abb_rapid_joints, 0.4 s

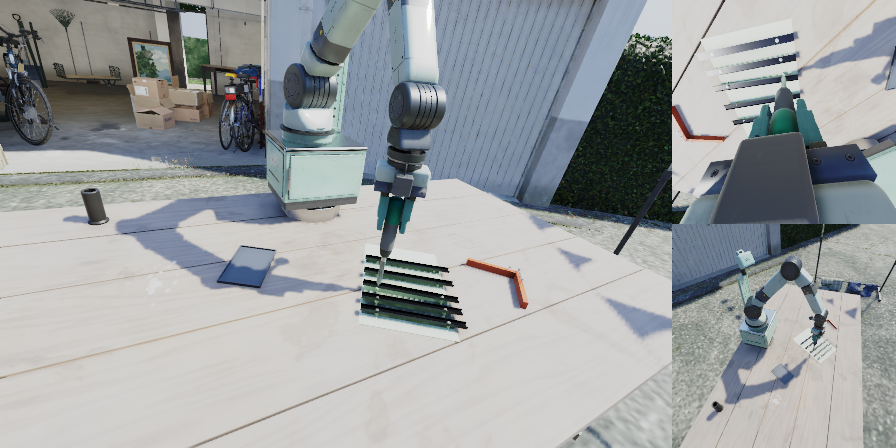R joints -12 35 -12 115 13 31 24, 437 -11 176, 1 0 -100, -55 -84 -1, 34. Camera 861 -373 451, -77 43 -47, 43 90 11
MoveAbsJ [-11.9,35.2,-11.9,114.7,13.5,31.1,23.8], vmax, fine, tool0;
g_MoveTo 34.0;

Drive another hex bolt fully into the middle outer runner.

MoveAbsJ [-11.3,35.6,-11.9,113.8,13.4,31.6,23.2], vmax, fine, tool0;
g_MoveTo 0.4;
